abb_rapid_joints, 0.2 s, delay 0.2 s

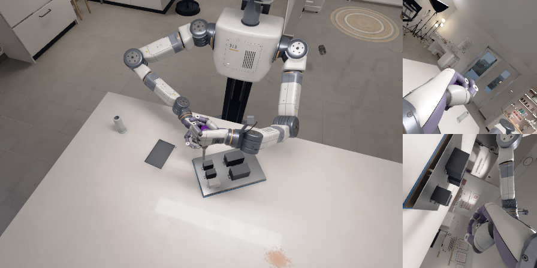R joints 64 55 -96 119 -43 -28 36, 565 -95 912, 97 8 -25, -5 99 13, 0, tips 18 41 106, 19 54 107, 7 44 67, -10 42 59, -22 41 54. L joints 54 10 -31 81 107 -52 31, 585 -90 1157, -49 -87 1, -87 48 -15, 0, tips 36 -65 101, 20 -36 70, 6 -35 70, -9 -29 68, -21 -28 67. Torso joints 651. Base. Camera 1045 81 1784, -54 -16 -83, -30 95 2
T_ROB_R: MoveAbsJ [64.0,55.4,-96.1,119.4,-43.4,-28.0,36.3], vmax, fine, tool0;
T_ROB_R: g_MoveTo 0.0;
T_ROB_R: Set_thumb [17.9,40.8,105.6];
T_ROB_R: Set_index [18.9,53.9,107.1];
T_ROB_R: Set_middle [6.7,44.3,67.0];
T_ROB_R: Set_ring [-9.7,42.2,59.3];
T_ROB_R: Set_little [-21.8,40.9,54.0];
T_ROB_L: MoveAbsJ [54.1,10.3,-31.1,80.5,106.8,-52.2,30.6], vmax, fine, tool0;
T_ROB_L: g_MoveTo 0.0;
T_ROB_L: Set_thumb [36.1,-65.5,101.3];
T_ROB_L: Set_index [20.1,-36.5,69.8];
T_ROB_L: Set_middle [5.8,-34.6,70.2];
T_ROB_L: Set_ring [-8.8,-29.3,67.8];
T_ROB_L: Set_little [-21.0,-27.9,67.1];
Set_torso [650.8];
Set_base [0.0,0.0,0.0];

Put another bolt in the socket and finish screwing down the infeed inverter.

T_ROB_R: MoveAbsJ [66.0,58.1,-96.3,119.2,-50.8,-17.0,37.1], vmax, fine, tool0;
T_ROB_R: Set_thumb [18.0,42.3,105.0];
T_ROB_R: Set_index [19.0,51.9,105.8];
T_ROB_R: Set_middle [6.7,44.3,67.2];
T_ROB_R: Set_little [-21.6,40.9,54.1];
T_ROB_L: MoveAbsJ [52.6,10.3,-31.2,80.7,106.7,-52.3,29.1], vmax, fine, tool0;
T_ROB_L: Set_thumb [34.1,-68.5,100.3];
T_ROB_L: Set_index [21.7,-43.5,55.9];
T_ROB_L: Set_middle [4.8,-42.6,56.2];
T_ROB_L: Set_ring [-10.5,-42.0,49.5];
T_ROB_L: Set_little [-22.8,-40.6,47.0];
Set_torso [652.9];
Set_base [0.0,-0.2,0.0];
